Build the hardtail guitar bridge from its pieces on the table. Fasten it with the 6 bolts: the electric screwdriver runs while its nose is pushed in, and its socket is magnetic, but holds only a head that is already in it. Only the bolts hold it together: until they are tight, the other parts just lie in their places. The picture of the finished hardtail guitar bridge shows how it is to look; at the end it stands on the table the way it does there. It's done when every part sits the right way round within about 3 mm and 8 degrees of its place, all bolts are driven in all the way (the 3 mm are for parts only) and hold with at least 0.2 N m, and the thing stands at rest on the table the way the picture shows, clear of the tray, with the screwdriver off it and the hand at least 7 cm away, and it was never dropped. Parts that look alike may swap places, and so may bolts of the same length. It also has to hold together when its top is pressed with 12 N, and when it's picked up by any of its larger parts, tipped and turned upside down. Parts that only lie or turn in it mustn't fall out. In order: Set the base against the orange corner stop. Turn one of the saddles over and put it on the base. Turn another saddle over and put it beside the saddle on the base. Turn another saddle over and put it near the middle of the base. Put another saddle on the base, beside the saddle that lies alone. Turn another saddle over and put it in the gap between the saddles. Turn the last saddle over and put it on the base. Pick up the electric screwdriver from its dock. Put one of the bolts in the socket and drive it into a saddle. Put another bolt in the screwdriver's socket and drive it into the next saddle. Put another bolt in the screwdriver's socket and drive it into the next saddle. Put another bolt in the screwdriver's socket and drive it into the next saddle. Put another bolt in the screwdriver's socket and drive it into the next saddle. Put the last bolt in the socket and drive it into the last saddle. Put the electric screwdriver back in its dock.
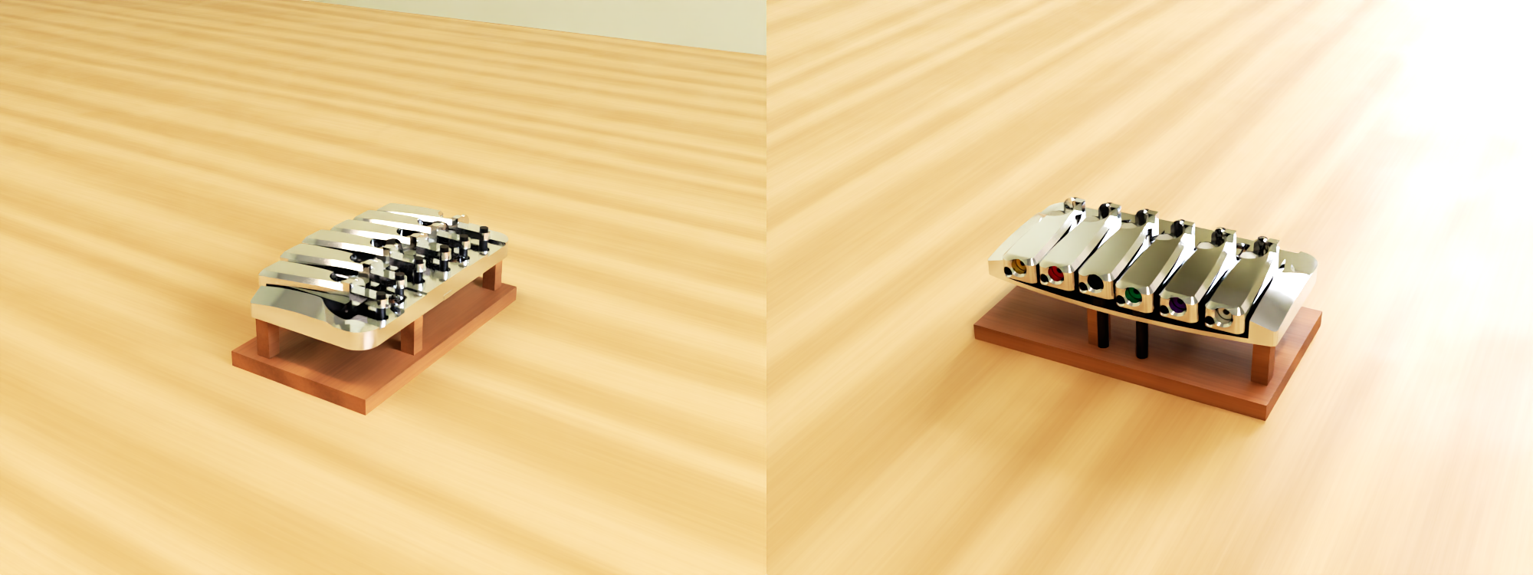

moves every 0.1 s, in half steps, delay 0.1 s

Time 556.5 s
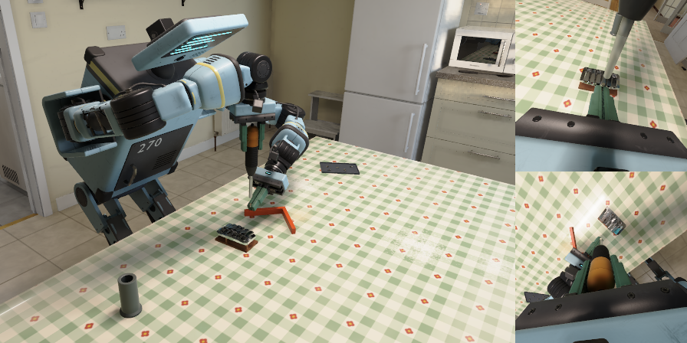C524 R497604509500600500405500469034e436568467 L498650510454548426415500553002e532618627

hold
hold
hold
Re514534498
hold
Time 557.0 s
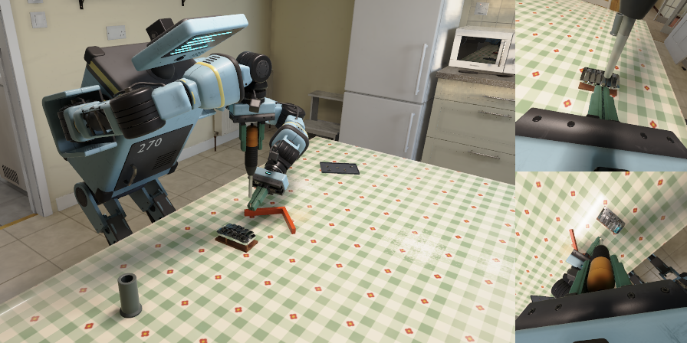C524 R497604509500600500405500469034e437570467 L498650510454548426415500553002e532618627

hold
hold
R502496500
R502494498
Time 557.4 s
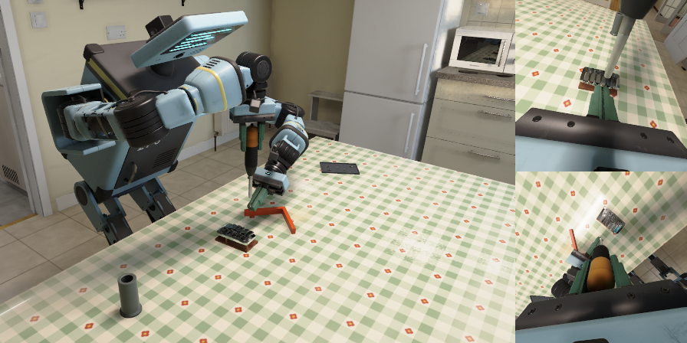C524 R497604509500600500405500469034e437572467 L498650510454548426415500553002e532617627

hold
R500498498
R502498500
R502496502
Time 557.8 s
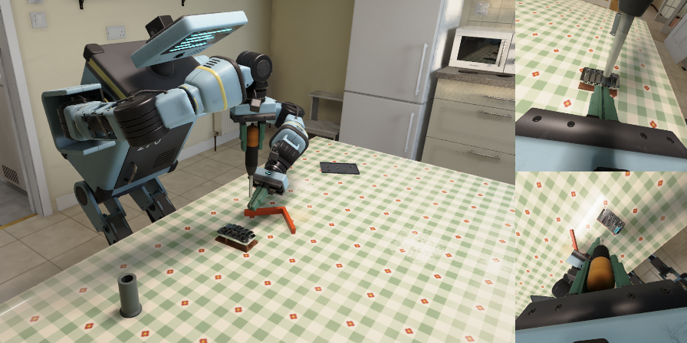C524 R497604509500600500405500469034e437572467 L498650510454548426415500553002e532617627

R503496504
R501496504
R497496505
hold
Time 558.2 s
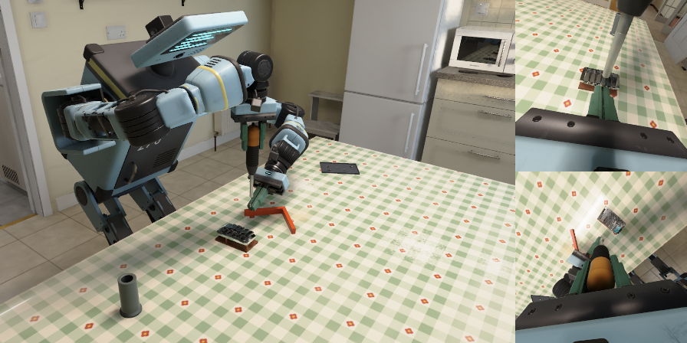C524 R498604509500600500405500469034e438572467 L498650510454548426415500553002e532617627

R496498501
R496498499
R497496496
R499496496500492500500
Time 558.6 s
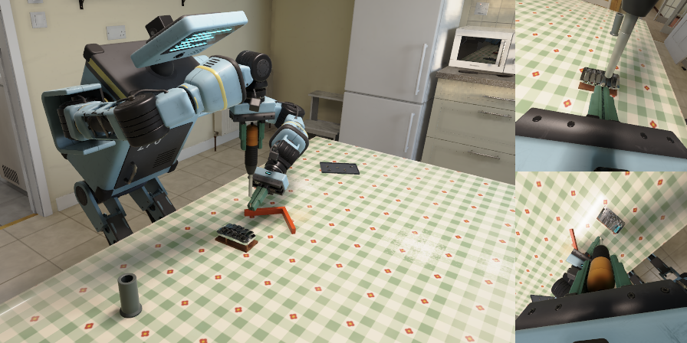C524 R497604510500600500405500469034e437572466 L498650510454548426415500553002e532617627

R504496497500476500500
R504498499500466500500
R502498502500462500500
R500496502500460500500
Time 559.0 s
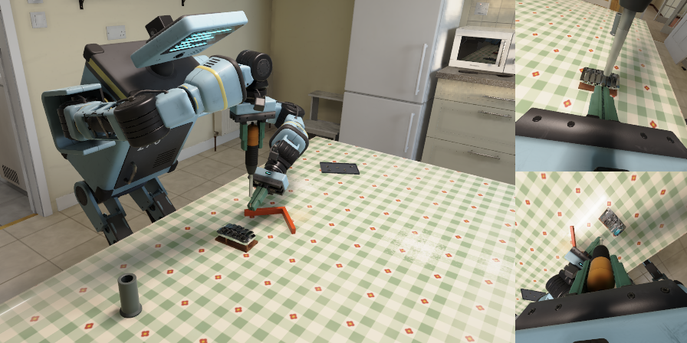C524 R497603509500600500414500449034e438572467 L498650510454548426415500553002e532617627

R498496502500460500500
R498498502500462500500
R498498500500462500500
R498496500500462500500
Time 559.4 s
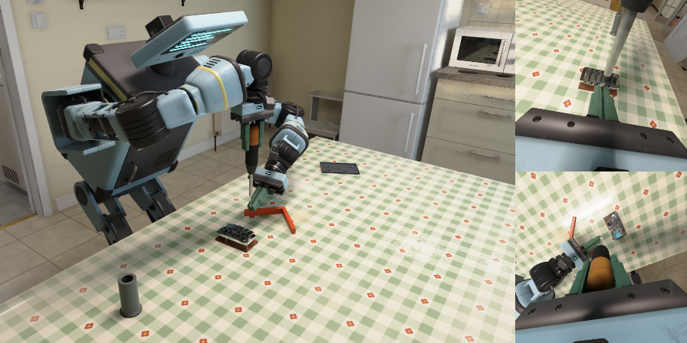C524 R497603509500600500433500426034e438573467 L498650510454548426415500553002e532617627

R498496498500462500500
R500496498500462500500
R502496500500462500500
R502498500500462500500
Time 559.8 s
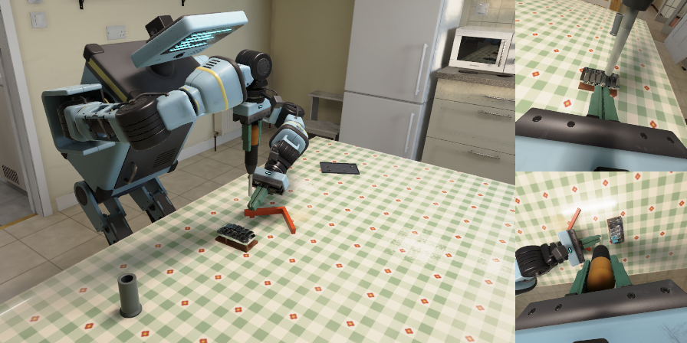C524 R497603509500600500454500411034e438574467 L498650510454548426415500553002e532617627

R500498502500462500500
R500496502500464500500
R500496502500462500500
R500498500500470500500
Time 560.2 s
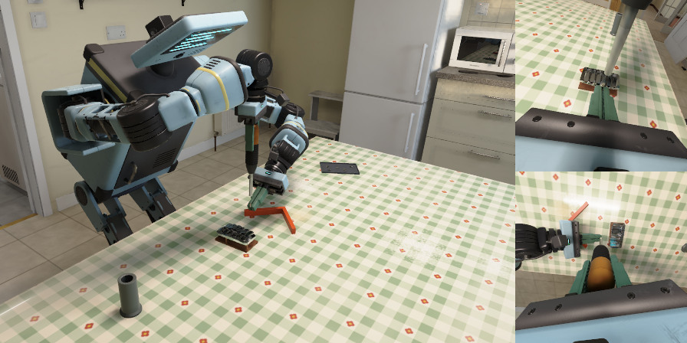C524 R498603509500600500484500401034e439574467 L498650510454548426415500553002e532617627

hold
hold
hold
hold
Re502510500
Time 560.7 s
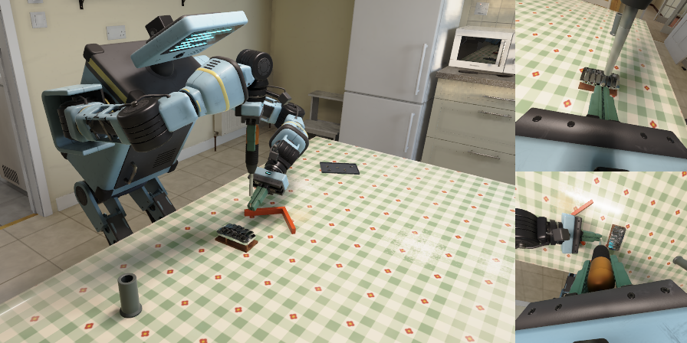C524 R498603509500600500490500401034e439575467 L498650510454548426415500553002e532617627

hold
hold
hold
L500502500
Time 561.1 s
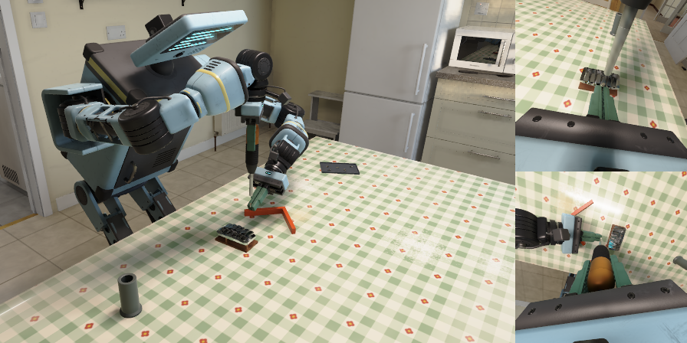C524 R498603509500600500490500401034e439576467 L498650510454548426415500553002e532617627

L500504500
L500508500
L498510500
L498512500
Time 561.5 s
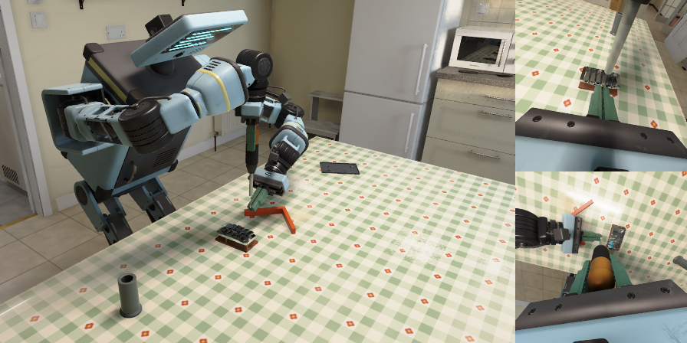C524 R498603509500600500490500401034e439576467 L498652510454548426415500553002e531618627

L500510500
L500506500
L500502500
hold
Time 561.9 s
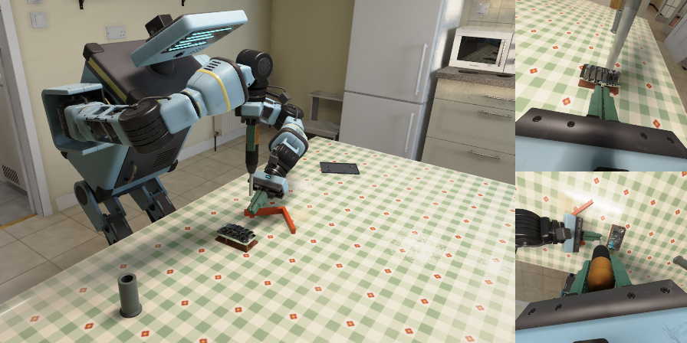C524 R498603509500600500490500401034e439576467 L498653510454548426415500553002e531619627

hold
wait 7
L500500502
L505500507
L510500517
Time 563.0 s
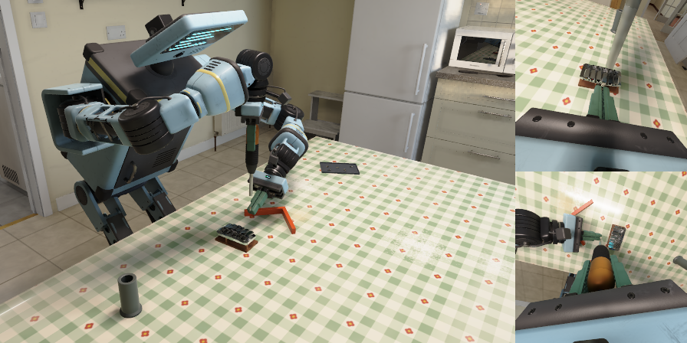C524 R498603509500600500490500401034e439576467 L498653511454548426415500553002e531619628

L523500533
L539502549504500499500
L552504567510498499500
L558508581518498497500
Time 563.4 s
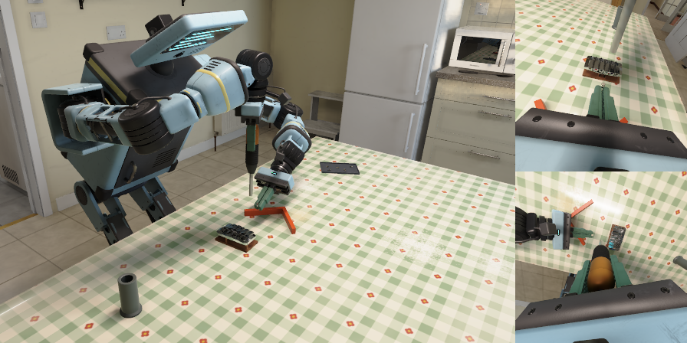C524 R498603509500600500490500401034e439576467 L506654521455551427415499552002e530618638

L563508586526498496500
L565510586531496494500
L567510586535496491500
L569510589535496491500e501456538
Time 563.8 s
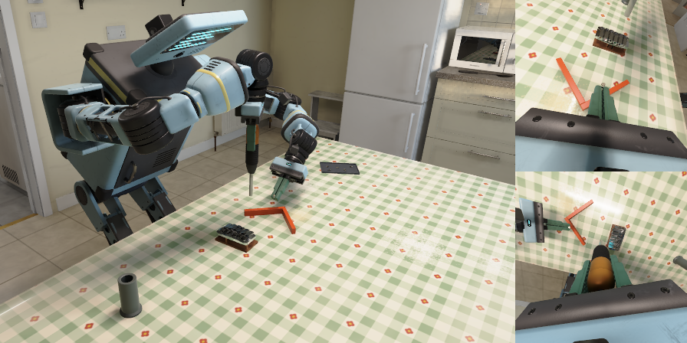C524 R498603509500600500490500401034e439576467 L521656542460569440413491548002e530610649

L571508591535494491500
L569506591535492491500
L567504590535492491500
L567506590535492489500
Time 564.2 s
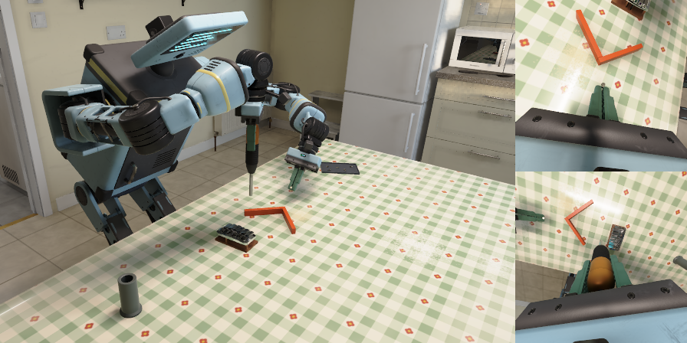C524 R498603509500600500490500401034e440576468 L536657562467585458410485540002e529603657

L571506587535492487500
L573504587535492487500e498476512
L573504589533492487500
L573504589533492487500
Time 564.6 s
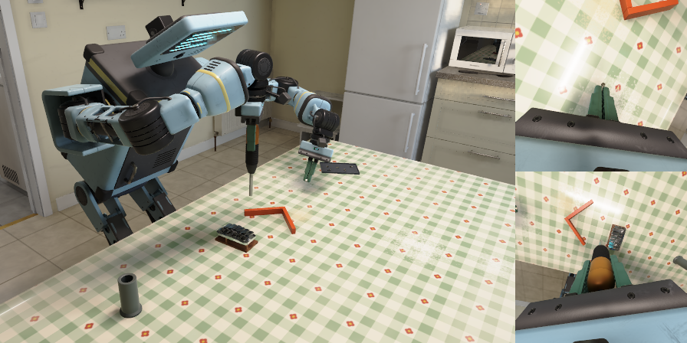C524 R498603509500600500490500401034e440576467 L551658581477595478406484530002e528598661

L571504591532490485500
L571504591532490483500
L571506591532490483500e499486506
L573504591532490483500
